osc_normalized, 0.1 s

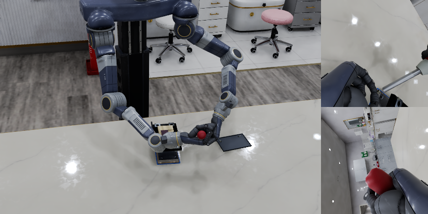R 623 85 269, -12 75 66, 79 47 -40, 0, tips 35 63 103, 20 36 71, 5 36 68, -9 32 63, -22 31 60. L 516 94 103, -6 -97 -23, -72 -12 68, 0, tips 18 -41 106, 19 -52 108, 7 -45 63, -10 -43 56, -22 -42 51. Base. Camera 1620 -558 1149, -76 32 -57, 38 93 2

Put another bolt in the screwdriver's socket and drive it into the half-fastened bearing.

[0.000, 0.000, 0.000, 0.000, 0.000, 0.000, 1.00, 0.000, 0.000, 0.000, 0.000, 0.000, 0.000, 0.000, 0.000, 0.000, 0.000, 0.000, 0.000, 0.000, 0.000, 0.000, 0.011, -0.007, 0.014, 0.000, 0.000, 0.000, 1.00, 0.000, 0.000, 0.000, 0.000, 0.000, 0.000, 0.000, 0.000, 0.000, 0.000, 0.000, 0.000, 0.000, 0.000, 0.000, 0.000, 0.000, 0.000]
